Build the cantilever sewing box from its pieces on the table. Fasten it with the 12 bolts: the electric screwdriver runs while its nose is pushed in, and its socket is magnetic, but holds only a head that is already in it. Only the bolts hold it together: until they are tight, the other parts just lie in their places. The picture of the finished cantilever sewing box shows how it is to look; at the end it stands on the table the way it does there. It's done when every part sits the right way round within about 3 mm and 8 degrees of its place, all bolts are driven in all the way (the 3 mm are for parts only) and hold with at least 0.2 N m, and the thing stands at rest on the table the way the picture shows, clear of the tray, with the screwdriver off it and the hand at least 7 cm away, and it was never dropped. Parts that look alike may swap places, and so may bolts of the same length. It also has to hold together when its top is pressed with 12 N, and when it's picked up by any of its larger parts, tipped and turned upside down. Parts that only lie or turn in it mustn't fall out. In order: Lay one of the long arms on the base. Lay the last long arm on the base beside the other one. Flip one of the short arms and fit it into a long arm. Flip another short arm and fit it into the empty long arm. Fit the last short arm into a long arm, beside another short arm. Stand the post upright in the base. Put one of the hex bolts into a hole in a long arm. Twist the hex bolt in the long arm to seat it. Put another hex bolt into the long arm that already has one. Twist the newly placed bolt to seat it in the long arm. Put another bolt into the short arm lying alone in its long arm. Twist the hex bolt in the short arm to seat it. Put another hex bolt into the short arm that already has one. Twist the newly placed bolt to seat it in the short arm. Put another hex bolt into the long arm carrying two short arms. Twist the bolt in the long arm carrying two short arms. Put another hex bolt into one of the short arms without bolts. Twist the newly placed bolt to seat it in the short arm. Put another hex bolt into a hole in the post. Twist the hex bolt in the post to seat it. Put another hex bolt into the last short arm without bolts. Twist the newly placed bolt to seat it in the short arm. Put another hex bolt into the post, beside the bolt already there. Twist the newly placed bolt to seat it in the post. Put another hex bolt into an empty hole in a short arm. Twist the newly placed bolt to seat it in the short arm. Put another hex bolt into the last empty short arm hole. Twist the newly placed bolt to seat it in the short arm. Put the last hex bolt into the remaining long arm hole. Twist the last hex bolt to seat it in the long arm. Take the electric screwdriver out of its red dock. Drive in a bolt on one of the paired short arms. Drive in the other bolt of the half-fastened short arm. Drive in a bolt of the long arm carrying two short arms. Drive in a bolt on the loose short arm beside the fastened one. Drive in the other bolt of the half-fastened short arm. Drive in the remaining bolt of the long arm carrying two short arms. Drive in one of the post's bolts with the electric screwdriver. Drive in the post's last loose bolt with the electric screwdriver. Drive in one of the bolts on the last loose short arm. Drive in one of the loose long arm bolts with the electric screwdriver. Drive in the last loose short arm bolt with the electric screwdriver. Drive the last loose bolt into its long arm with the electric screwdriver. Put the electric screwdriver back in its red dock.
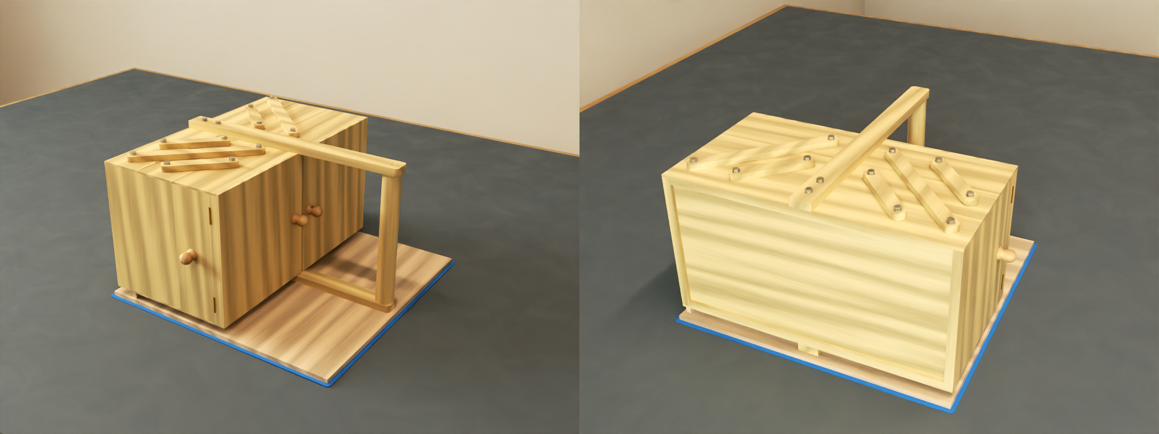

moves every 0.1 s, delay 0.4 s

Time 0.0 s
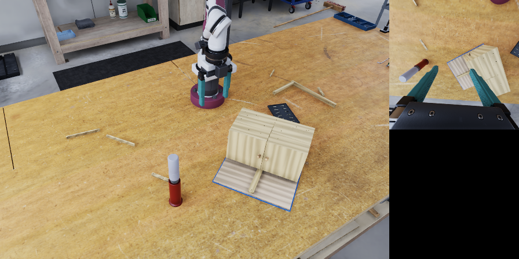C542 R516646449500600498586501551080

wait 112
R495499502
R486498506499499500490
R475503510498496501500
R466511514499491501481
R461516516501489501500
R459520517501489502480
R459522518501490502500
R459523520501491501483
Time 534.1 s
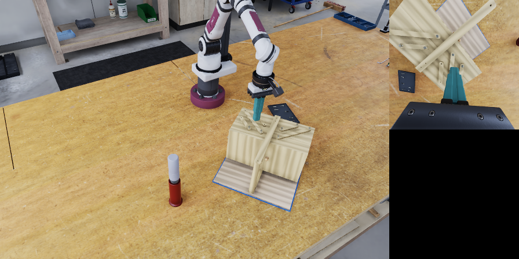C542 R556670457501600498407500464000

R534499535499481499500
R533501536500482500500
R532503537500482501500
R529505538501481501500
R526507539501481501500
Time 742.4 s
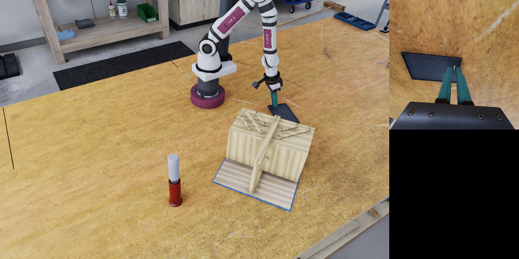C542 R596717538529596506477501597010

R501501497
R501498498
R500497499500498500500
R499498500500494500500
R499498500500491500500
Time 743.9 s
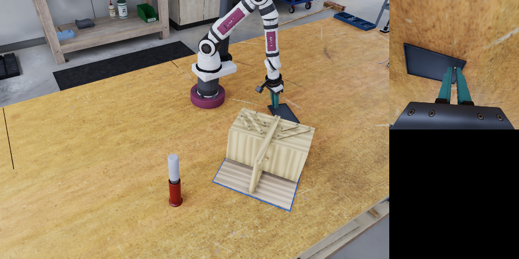C542 R596717536526596512456501590010

hold
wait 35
R500500500500500500483
hold
hold
hold
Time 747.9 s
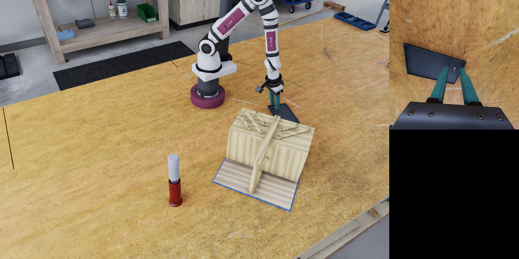C542 R596717536526596512456501590028

hold
R500503501
R499505501
R499505501
R500505500
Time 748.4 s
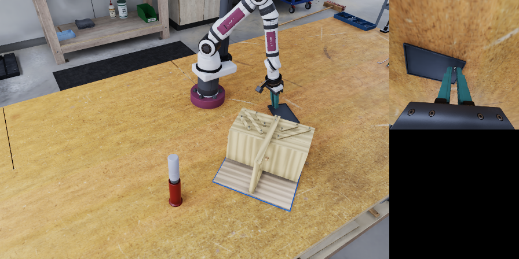C542 R596717536526596512456501590011

hold
R500501500
hold
hold
R500501500500500500489
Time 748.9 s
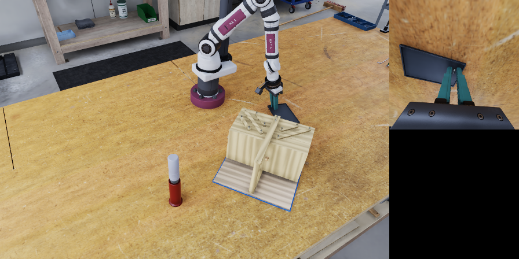C542 R596719536526596512456501590011

hold
hold
hold
R501501500
hold
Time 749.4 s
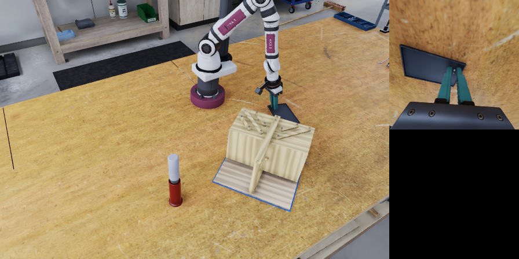C542 R596719536526596512456501590011

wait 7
R501500500
R501496500
R500489498498500499500
R497478491494500497500
R494471483489498496500
R492471475482494497500
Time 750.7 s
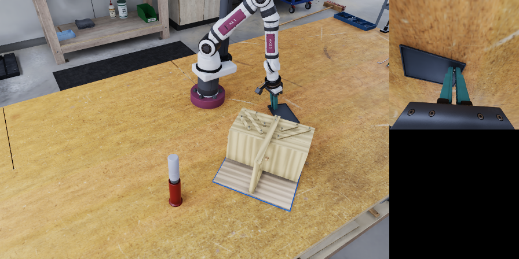C542 R596719536526596512456501590006

R492473471476491499500
R491477472476492501500
R490480474479494503500
R487480473479494506500
R483477469476494509500
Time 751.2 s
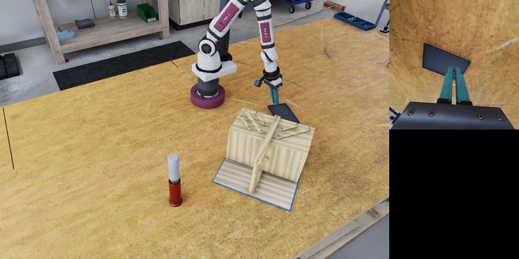C542 R593707529531595497453518586006

R480475465475495511500
R477474464476497514500
R475475465477499517500
R474476467479501519500
R473477469481503521500
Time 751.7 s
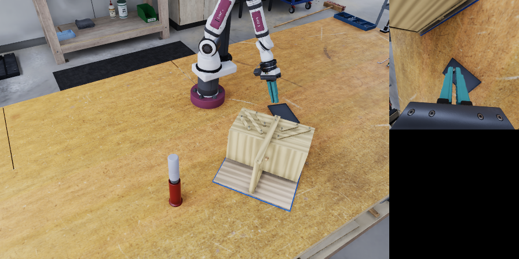C542 R587695514528588462439546564006

R471479472484505523500
R471481475486508523500
R472483478489510523500
R473485480492512523500
R474488483495514522500
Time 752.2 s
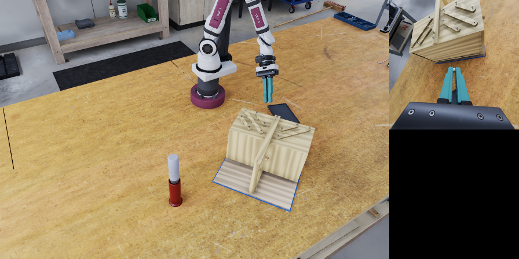C542 R573682496503573431423546544006

R475491486497515520500
R476493488498516518500
R479497490500514514500
R484504493501511510500
R491508496501506507500
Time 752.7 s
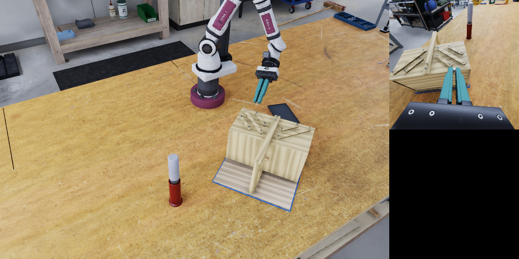C542 R559673484462554424418519554006

R496510498500502503500
R499508499
R500504500
hold
hold
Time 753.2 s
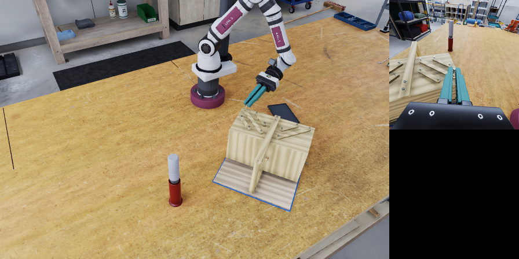C542 R549674479435542436430501571006

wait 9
R501500501501500501500
hold
R501501500501500501500
R500501500
R500501500
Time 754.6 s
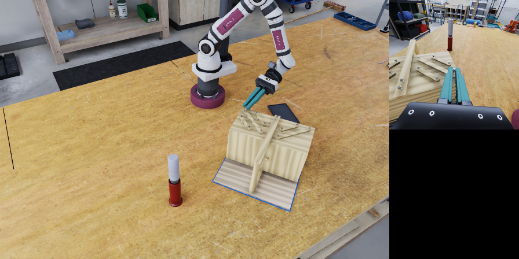C542 R549676479435541436430501571006

R500501500
R500502500
hold
R500501500
R500502500
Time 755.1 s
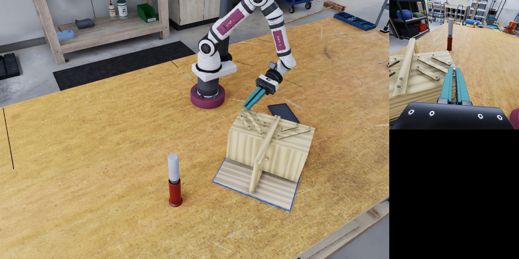C542 R549676479435541437430499571006

R500502500
R500502500
hold
hold
hold
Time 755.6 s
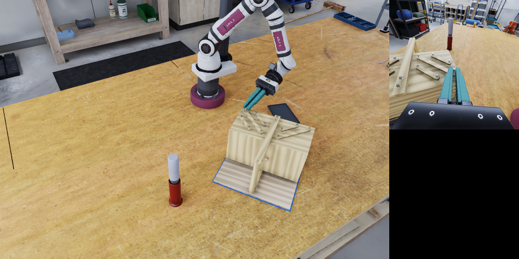C542 R549677479435541437430499571006

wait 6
R500500500500500500515
R500500500500500500507
hold
hold
hold
hold
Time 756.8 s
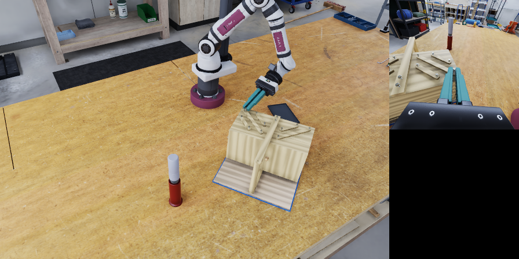C542 R549678479435541437430499571006

R500496500500500499500
R500488500499501496500
R500484500497505492500
R499488499495513484500
R499492499493519477495
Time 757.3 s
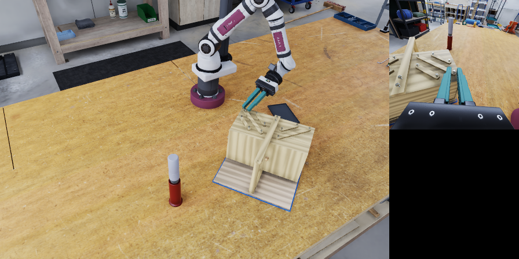C542 R549678479435541437430499571013

R500495499492522474500
R500496499492525474500
R500497498492526474500
R500498498492527475494
R499499499492528476500
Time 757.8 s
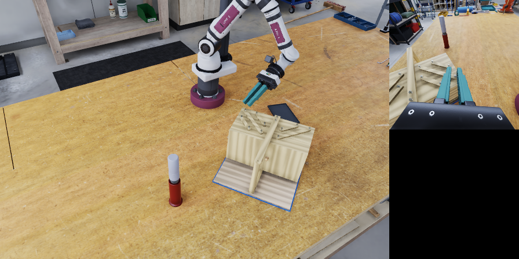C542 R549671479436553445446519582013

R499499499492529476500
R500499498493529477500
R500499498494530478500
R500500499495532479500
R500501499495533480500
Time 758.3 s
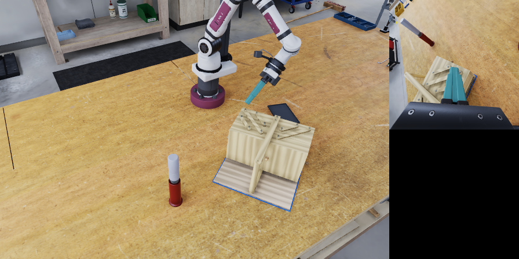C542 R550670478444574464501544590000

R500502499496534480500
R499502499497534481500
R499503498498535482500
R500504498499535483500
R500505499500534485500
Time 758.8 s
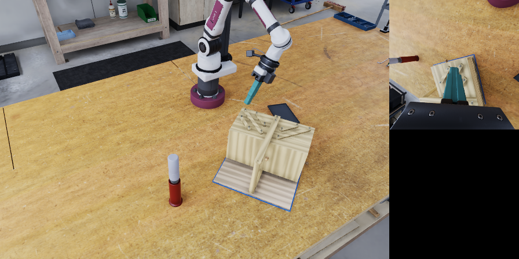C542 R550669476464592482567539563000

R499507499502530488500
R499510499503521493500
R500510500503512497500
R500506500
R500502500500501499500
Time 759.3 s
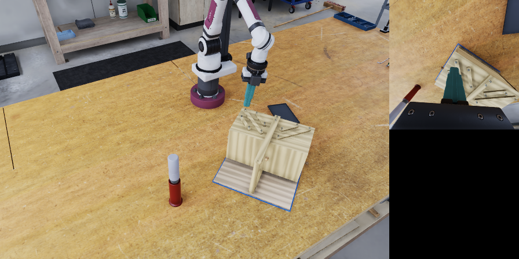C542 R549671475490599494599510502000

hold
hold
hold
hold
hold
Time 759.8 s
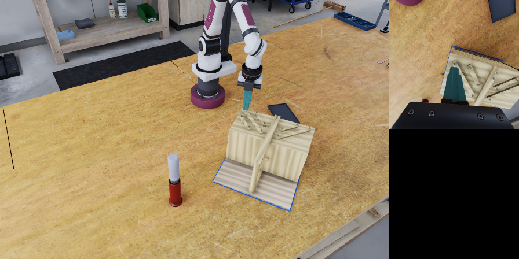C542 R549675475499600499597501474000

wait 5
R501501503
R502502509
R502503510
R501504505
R500503501
R500502500
R500502500
